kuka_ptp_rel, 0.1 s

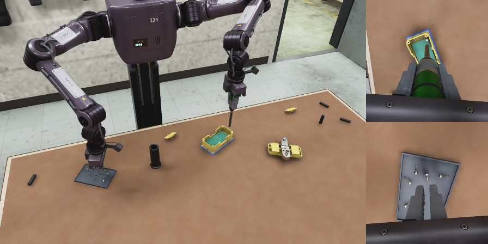R joints 97 43 -128 85 -60 5 -121, 505 -305 809, -2 -6 -100, 96 -28 -1, 8. L joints 121 54 -124 108 -77 14 50, 460 281 977, -1 0 -100, 100 0 -1, 30. Torso joints 732. Base. Camera 1356 -212 1736, -73 22 -65, 30 95 -1

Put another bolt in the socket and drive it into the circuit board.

R: PTP_REL {A1 -2.22, A2 -0.81, A3 -0.26, A4 -1.58, A5 1.81, A6 -0.59, A7 -0.26}
R: GRIP(9.0)
L: PTP_REL {A1 -1.83, A2 0.05, A3 -0.51, A4 -0.06, A5 1.66, A6 -1.57, A7 0.15}
L: GRIP(0.0)
SET_torso({t1 14.9})
